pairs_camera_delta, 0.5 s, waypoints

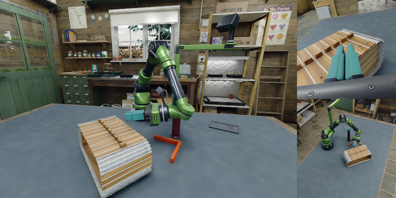R -77 67 542, -99 10 10, 7 -26 96, 6. Camera 366, 0 -97 -26

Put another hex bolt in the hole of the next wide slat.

position x=-32 y=+2 z=+10 rotation rx=+0.7 ry=-1.1 rz=+9.9 grip=-6
